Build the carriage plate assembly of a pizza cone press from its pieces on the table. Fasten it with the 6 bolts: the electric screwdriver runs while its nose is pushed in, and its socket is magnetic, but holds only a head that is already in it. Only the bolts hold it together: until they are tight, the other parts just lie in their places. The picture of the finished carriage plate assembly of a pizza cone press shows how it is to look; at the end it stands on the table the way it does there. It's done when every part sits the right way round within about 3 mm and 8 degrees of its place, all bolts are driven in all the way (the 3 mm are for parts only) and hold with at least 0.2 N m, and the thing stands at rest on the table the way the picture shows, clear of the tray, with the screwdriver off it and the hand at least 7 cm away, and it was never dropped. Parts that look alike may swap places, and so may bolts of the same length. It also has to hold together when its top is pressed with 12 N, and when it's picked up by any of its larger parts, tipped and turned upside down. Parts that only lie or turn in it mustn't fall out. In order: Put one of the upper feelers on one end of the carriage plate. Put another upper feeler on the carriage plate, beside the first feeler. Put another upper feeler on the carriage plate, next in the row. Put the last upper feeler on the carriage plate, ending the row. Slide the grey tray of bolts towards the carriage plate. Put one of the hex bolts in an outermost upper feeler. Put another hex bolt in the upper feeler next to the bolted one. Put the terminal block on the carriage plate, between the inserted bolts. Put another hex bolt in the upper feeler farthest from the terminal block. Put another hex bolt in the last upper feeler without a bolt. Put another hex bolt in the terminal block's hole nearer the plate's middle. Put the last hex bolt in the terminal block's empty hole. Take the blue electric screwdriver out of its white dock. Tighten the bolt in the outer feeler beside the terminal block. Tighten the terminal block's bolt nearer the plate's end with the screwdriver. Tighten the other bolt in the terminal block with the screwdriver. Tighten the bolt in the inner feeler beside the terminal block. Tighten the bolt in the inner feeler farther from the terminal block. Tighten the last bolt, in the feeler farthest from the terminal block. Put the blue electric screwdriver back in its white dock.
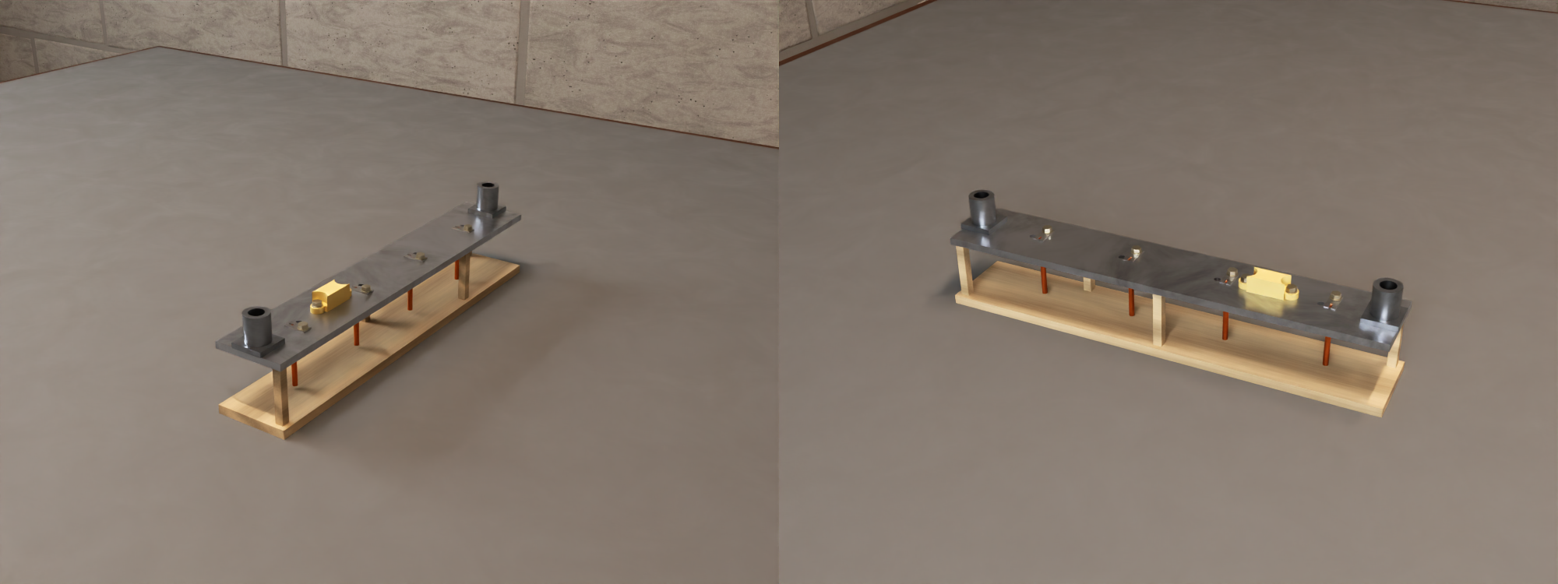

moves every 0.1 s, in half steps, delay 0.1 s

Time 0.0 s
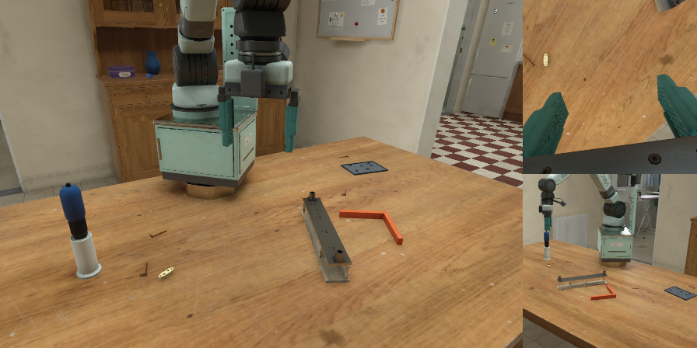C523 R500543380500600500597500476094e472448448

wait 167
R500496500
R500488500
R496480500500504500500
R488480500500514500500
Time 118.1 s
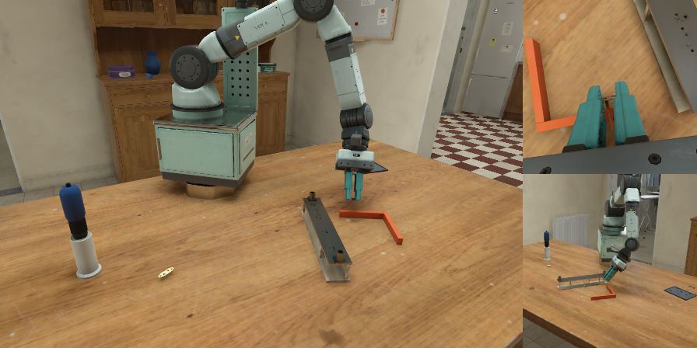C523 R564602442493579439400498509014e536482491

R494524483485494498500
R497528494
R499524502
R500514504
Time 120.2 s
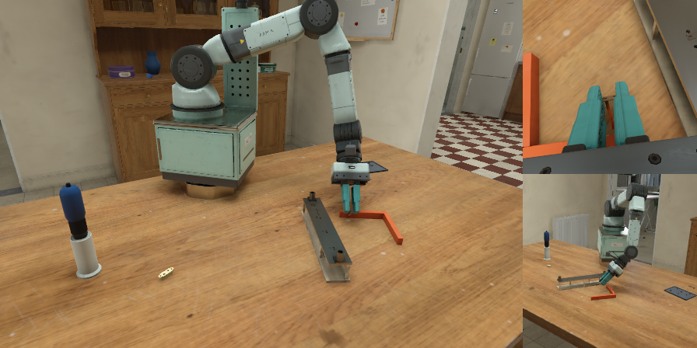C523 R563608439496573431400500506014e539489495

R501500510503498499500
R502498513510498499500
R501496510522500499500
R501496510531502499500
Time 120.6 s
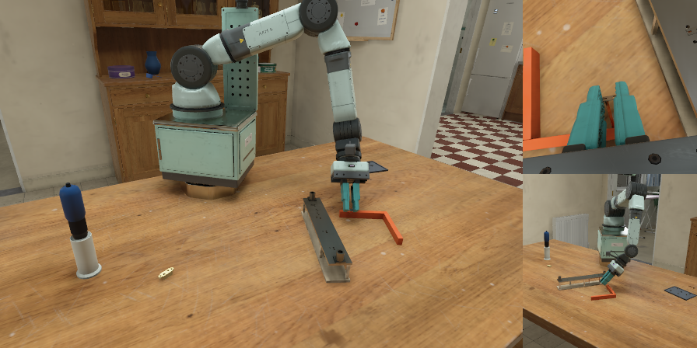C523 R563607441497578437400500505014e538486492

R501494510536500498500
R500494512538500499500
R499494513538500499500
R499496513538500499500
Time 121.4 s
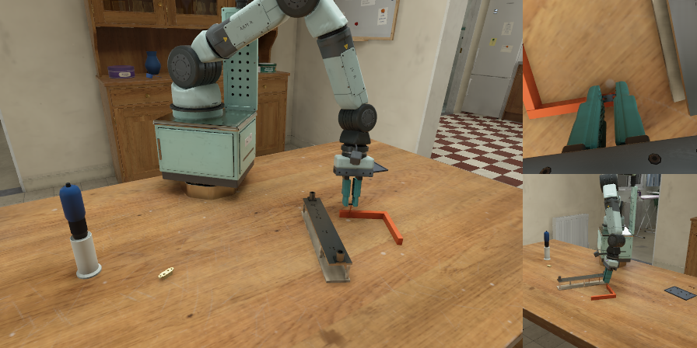C523 R563606446499599486400500505015e521478455

R499502511526500499500
R500500507519500499500
R500500504512500500500
hold
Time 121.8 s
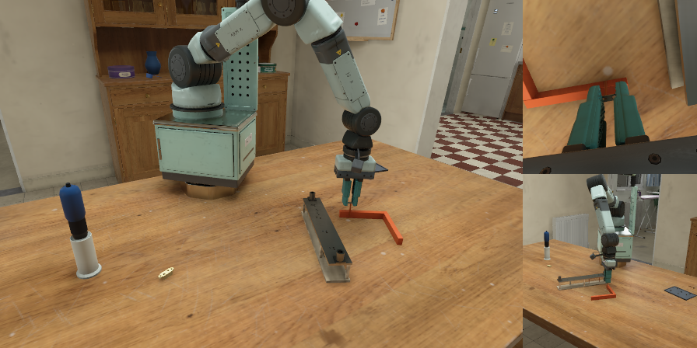C523 R563606448500600500400500505014e515481444

R500500500501500498500
hold
hold
hold
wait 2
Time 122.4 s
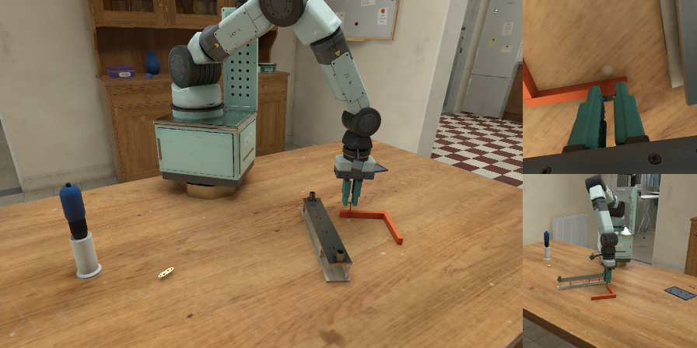C523 R563606448500600500400500505014e515481444

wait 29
R500498500
R499490497
R499478495499500502500
R495464488500498504500
R490456478500498512500
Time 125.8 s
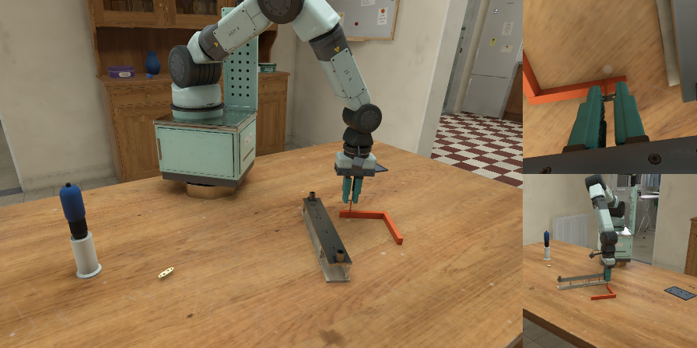C523 R563601447499600500400499505014e513478444

R482456460501498522500
R474460441502496529500
R466468427502494536500
R461476420501492542500
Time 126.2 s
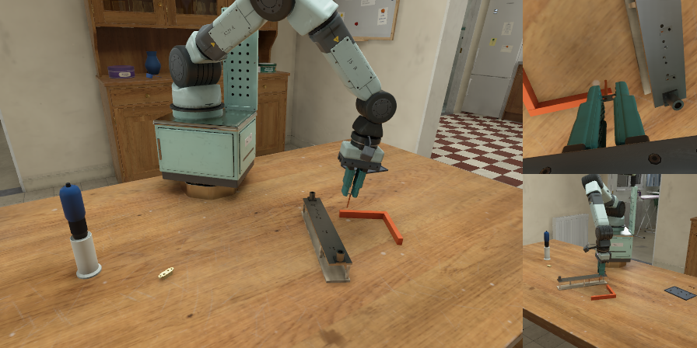C523 R556592433476597501403476501014e509480440

R460486422500492544500
R462494430499494538500
R465502436499494534500
R469508445499494530500
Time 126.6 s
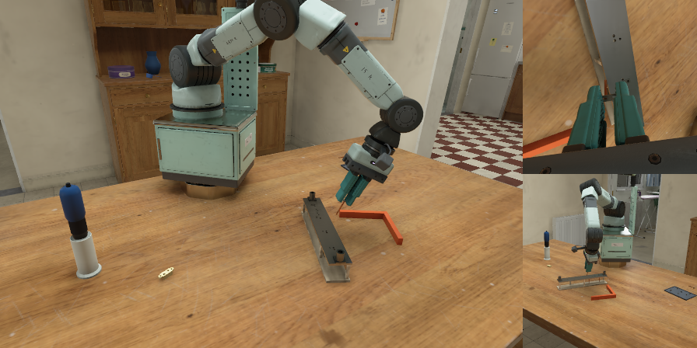C523 R549591420453588500412453497014e514490437

R475514458498496524500
R482518471497498517500
R490520485498498508500
R498516496
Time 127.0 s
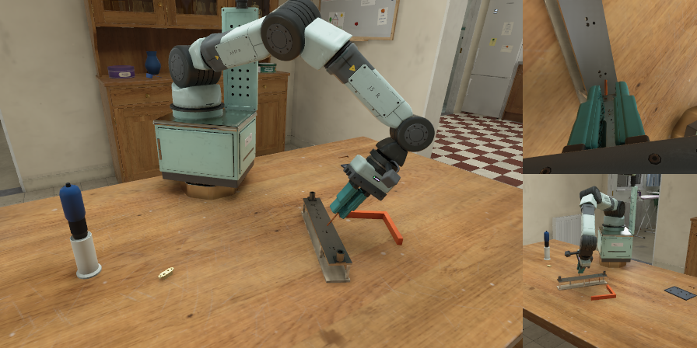C523 R545594413442582498419442495014e517498437

R500510500
R500504500
hold
hold
hold
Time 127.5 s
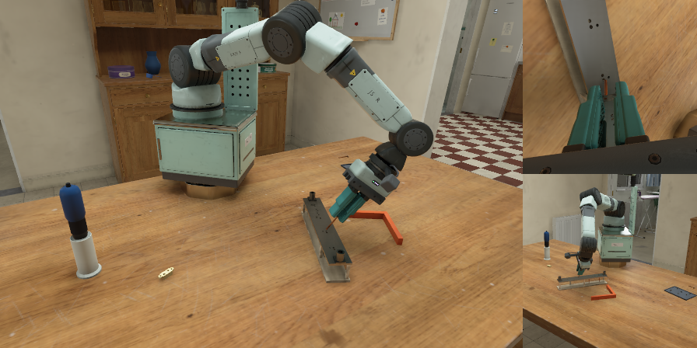C523 R545596413442582498418442495014e517499437

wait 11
R500502500
R500504500
R500506500
R500506500
R500508500
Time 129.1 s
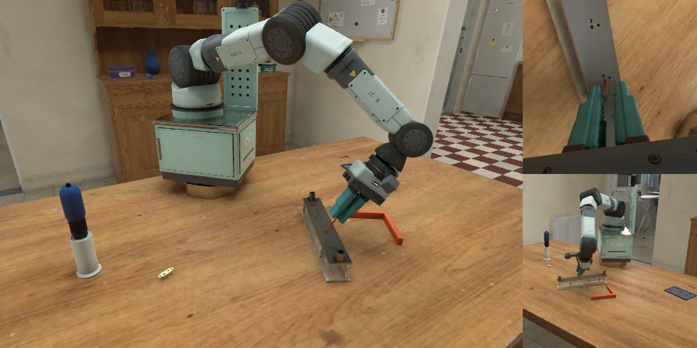C523 R545597413442582498418442495014e517500436

hold
R498500499
R497500501
R496500502
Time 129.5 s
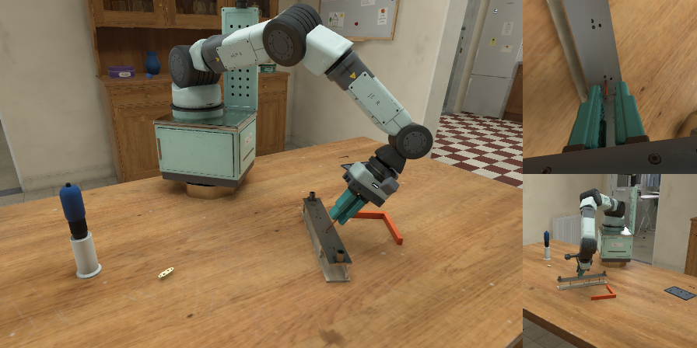C523 R545597413442582498418442495014e517500436

hold
R497500498
R499502497
R501502498
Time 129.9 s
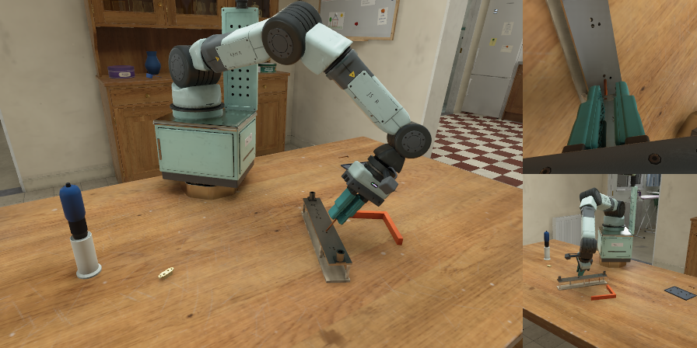C523 R545597413443582498418443495014e517500436

R502502501
R502502501
R500502500501500494500
R497500501502500485500
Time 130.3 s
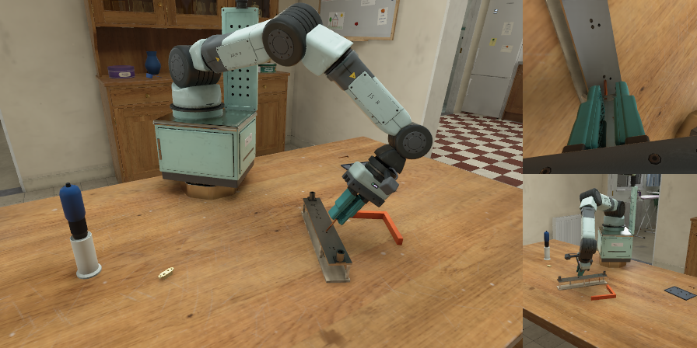C523 R545597413442581498419442495014e517500436

R496500500500500479500
R496498500501498478500
R494498499503498479500
R494498499502500480500
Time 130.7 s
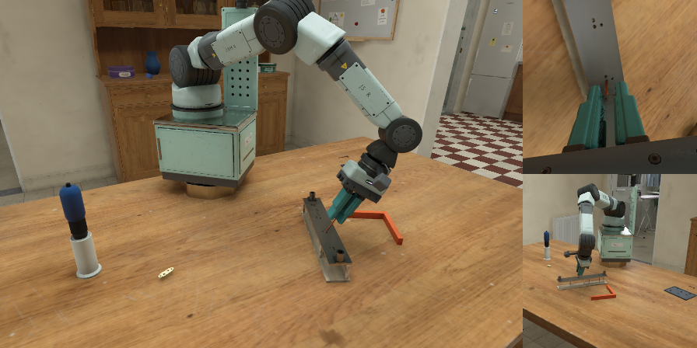C523 R544597413455589498411455494014e510491433

R493500500501500482500
R493500500501500482500
R493500500501500482500
R492500498503500483500
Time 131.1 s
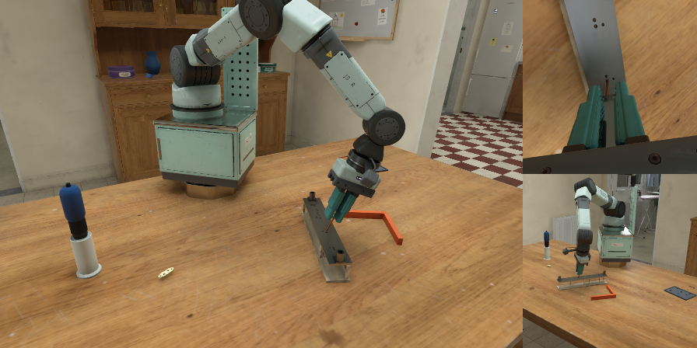C523 R543597413468595499405468494014e503485431

R492500498504500481500
R491500499502500480500
R493500500501500482500
R493500500501500482500
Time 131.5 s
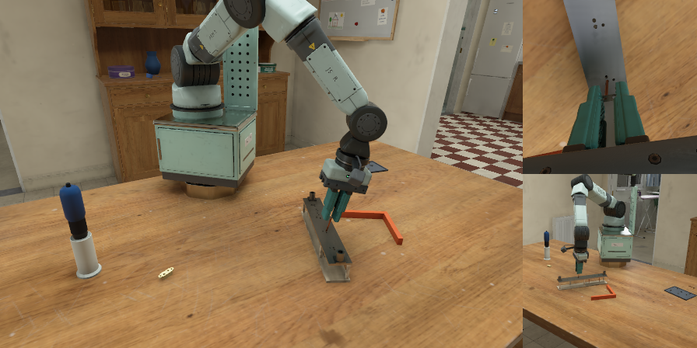C523 R541597413483598500402483493014e495480429

R492500498501500482500
R492500498501500482500
R494504499501500487500
R496508500
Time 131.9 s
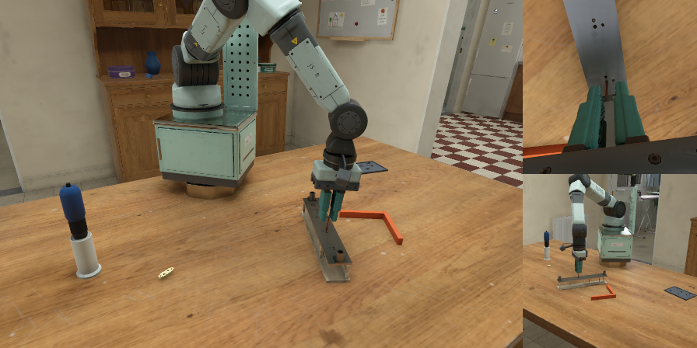C523 R540597413496600501400496493014e489477427

R498510499
R498512499
R498510499
R500510500
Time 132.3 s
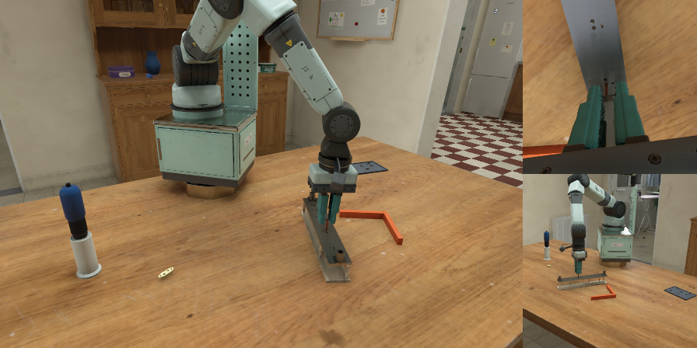C523 R540599413497600501400497493014e489479426

R500512500
R500512500
R500510500
R500510500
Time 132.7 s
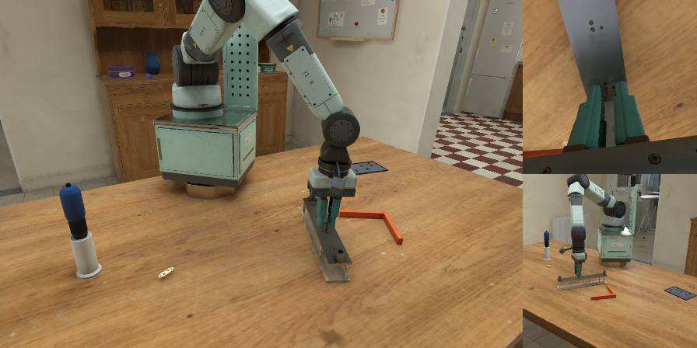C523 R540601413497600501400497493014e490480426

R500510500
R500510500
R500510500
R500512500
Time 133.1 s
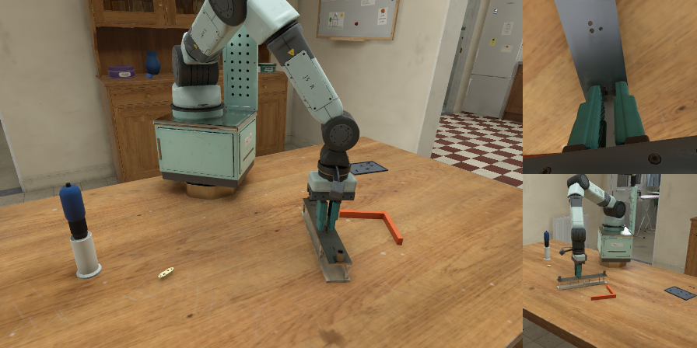C523 R540603413497600501400497493014e491482425

R500510500
R500506500
R500504500
R500504500
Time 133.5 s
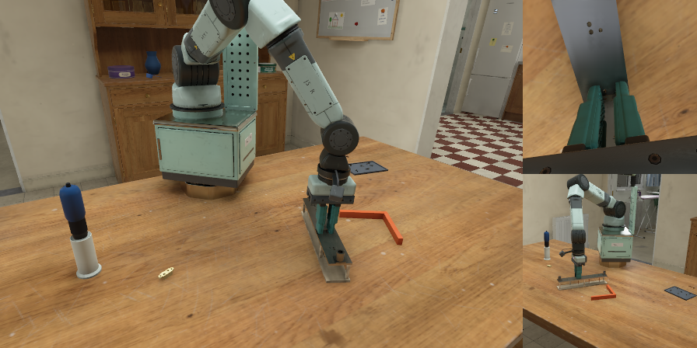C523 R540605413497600501400497493014e492483425

hold
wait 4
R500502500500500500514
R500502500500500500507
hold
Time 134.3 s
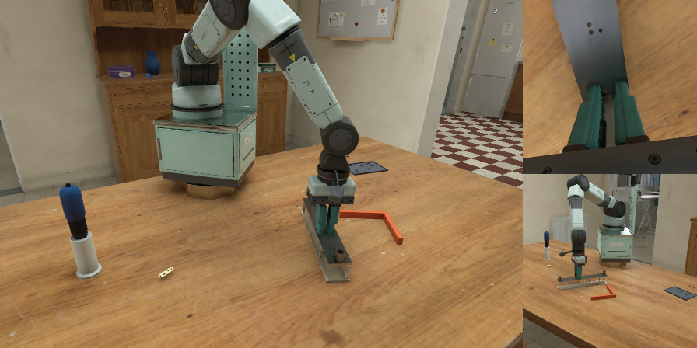C523 R540605413497600501400497493025e492483425

hold
hold
hold
hold
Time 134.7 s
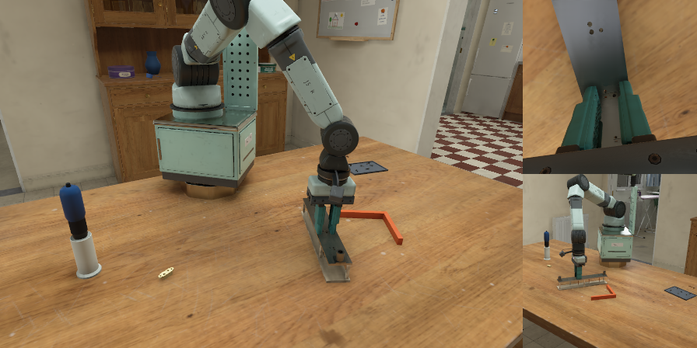C523 R540605413497600501400497493021e492483425

hold
hold
hold
hold
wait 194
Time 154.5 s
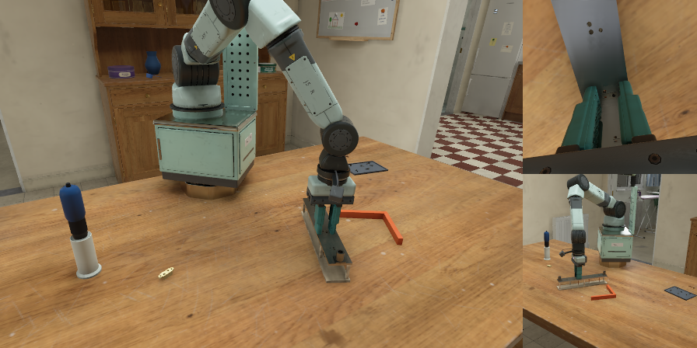C523 R540605413497600501400497493021e492483425

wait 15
R500500500
R499490502
R503480506499498502537
R511476520499492502500
R520478537498486499500
R529480554497480498500
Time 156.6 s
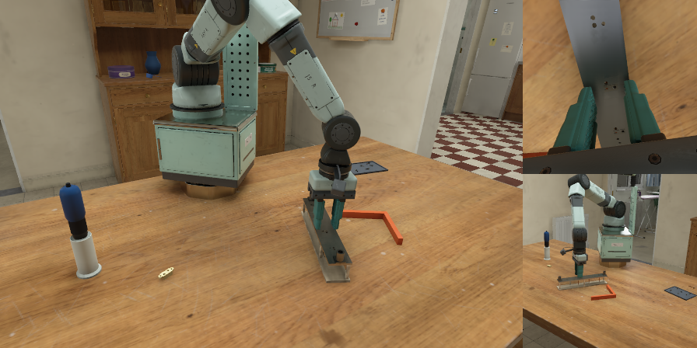C523 R541602416497600500401497490045e493479428

R536482569496474500500
R542486579494472499500
R544488588495468497500
R546492593495468497500
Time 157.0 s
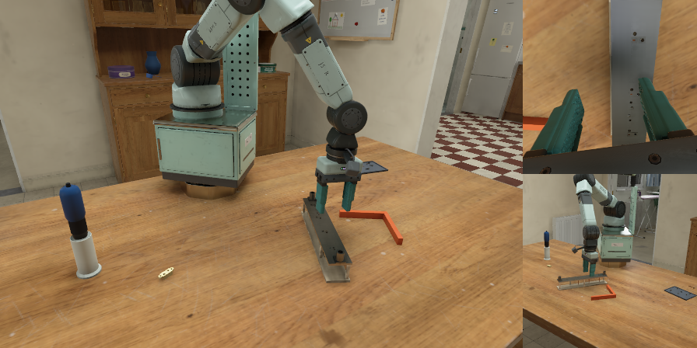C523 R549598431499600496404497471058e501474437

R541494593495468497500
R544496597495468497500
R543496594495468497500
R540498595495468497500
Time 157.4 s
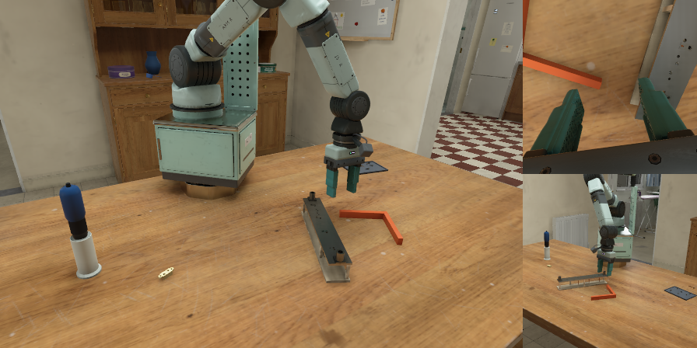C523 R558597451502600492414498449058e511472448

R537498593496468495500
R536498594496468495500
R535498596496468495500
R537500597497468494500
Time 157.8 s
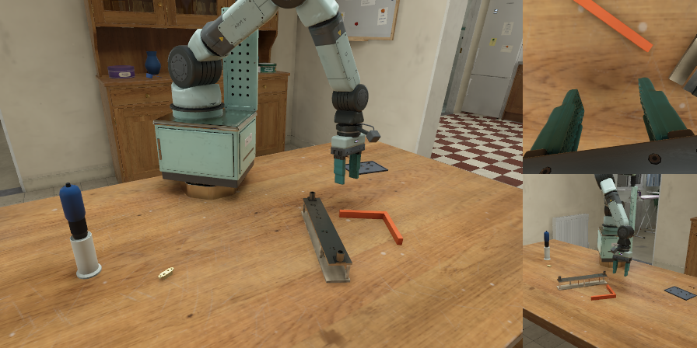C523 R567596473508599489430498428058e520472460

R536502599497468494500
R533502600497468494500
R533502600497468494500
R532502597499470495500
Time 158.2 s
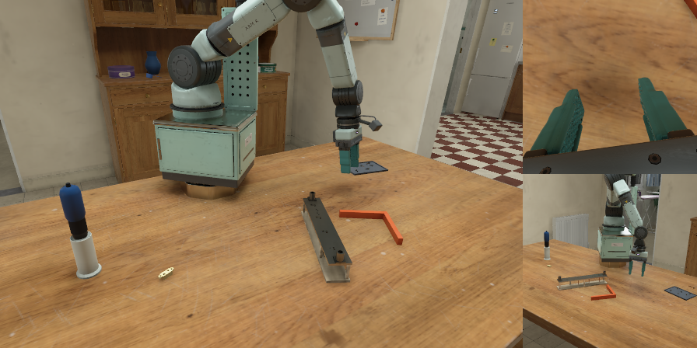C523 R575597494515598489449498414058e527473472

R530504600499470495500
R527506598499468495500
R526504600500468493500
R525506602500468493500
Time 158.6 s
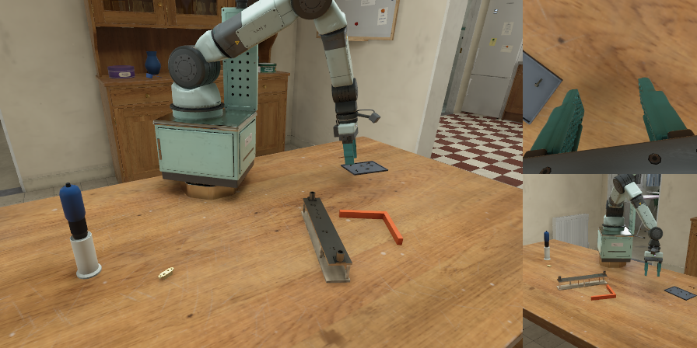C523 R580598513520598492468499405058e532477483

R523506601500468493500
R521508600500470493500
R519510603500468493500
R518512605500468493500
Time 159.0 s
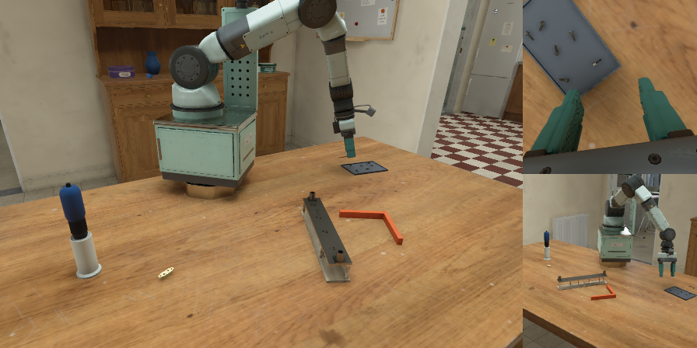C523 R586600537527596497493499400058e536483495

R517514604501468494500
R515516598501470494500e521552528
R513516595501472494500e526568508
R511518578503478495500e523570500
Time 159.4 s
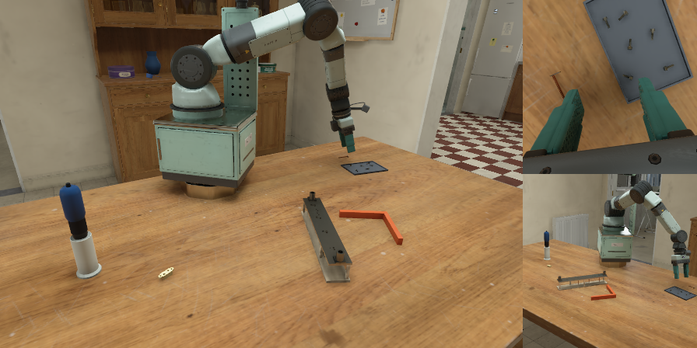C523 R589602556530595503513499401058e541494502

R509520565503480495500e518566501
R507522548502486497500e513558501
R505522535502490497500e511548501
R502522520501494498500
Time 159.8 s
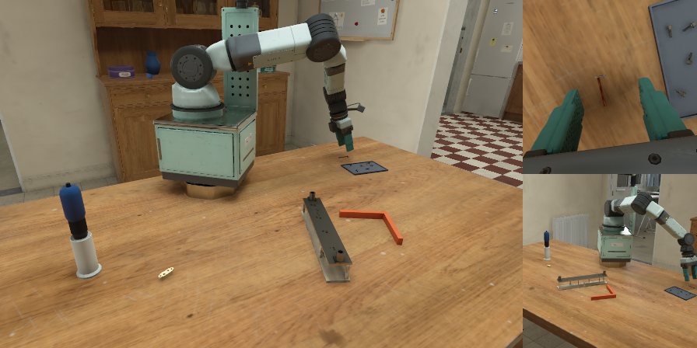C523 R590607569532594509526500403058e544506503

R500516507
R500510500
hold
R500500500
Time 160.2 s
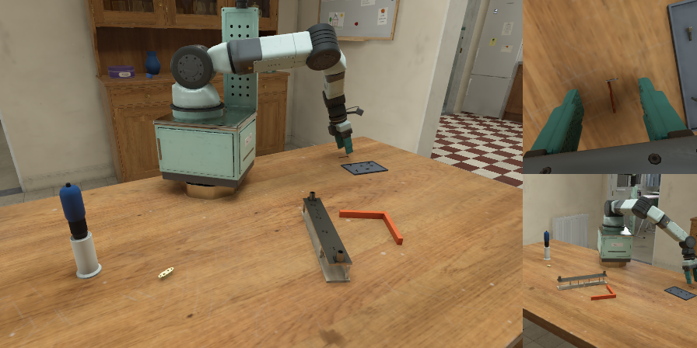C523 R591610571533594509528500404058e544508503

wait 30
R500502500500500500460
R500506500500498500460
R500508500500498500460
R500510500500500500470
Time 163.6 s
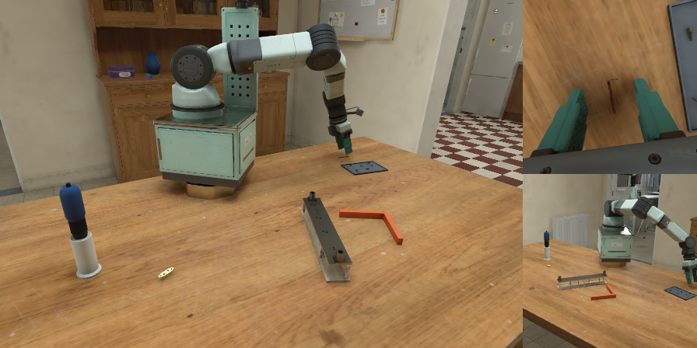C523 R591610571532594510528500404036e544509503

R499510502
R499510502e503518495
R499510502500498500500
R500510500
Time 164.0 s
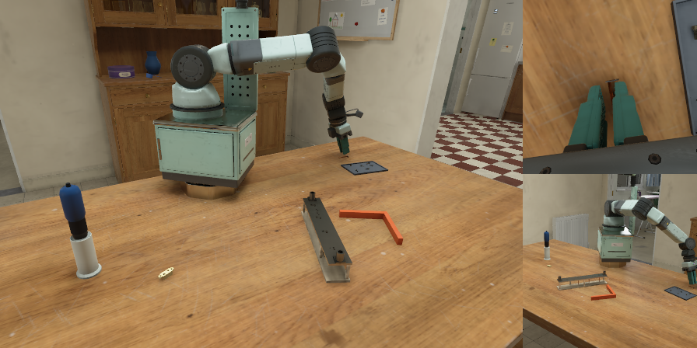C523 R590612571532594510528500404013e545512503

R502510501
R500510500
R498510499
R500508500
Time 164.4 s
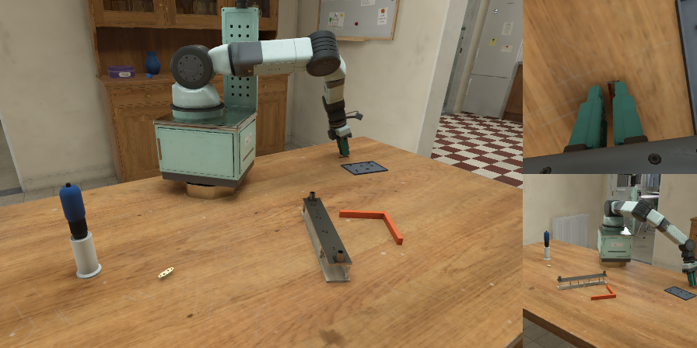C523 R590614571532594510529500404013e545513503

R500508500
R500506500
R500506500
R502504501
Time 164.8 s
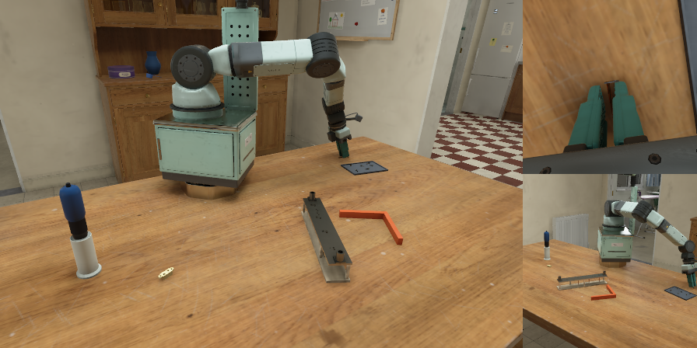C523 R590616571532594510529500404013e545514504

R500506500
R500500500
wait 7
R500498500500500500487
hold
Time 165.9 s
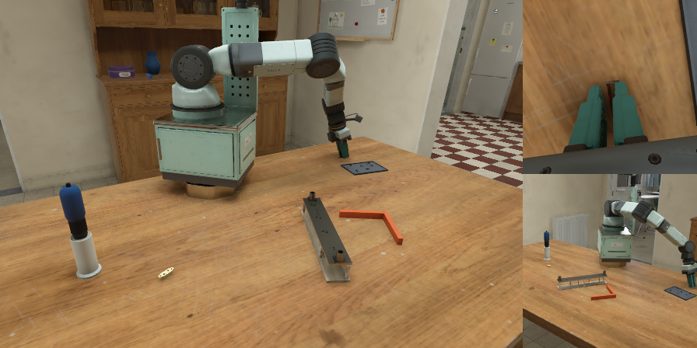C523 R590616571532594510529500404013e545514504

hold
hold
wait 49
R502492501
R501482498
